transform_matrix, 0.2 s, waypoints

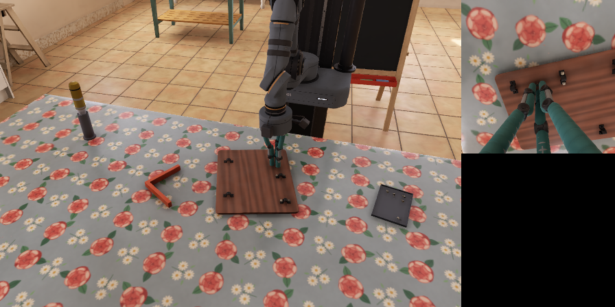R 470 -1 27, -2 7 -100, 67 74 4, 10. Base. Camera 1396 147 766, -76 -25 -60, -31 95 -1
matrix: -0.745 0.666 -0.022 0.470 0.664 0.745 0.066 -0.001 0.060 0.035 -0.998 0.027; gripper: 0.010
base: 0.000 0.000 0.000

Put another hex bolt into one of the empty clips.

matrix: -0.745 0.666 -0.021 0.470 0.664 0.745 0.066 -0.001 0.060 0.035 -0.998 0.032; gripper: 0.008
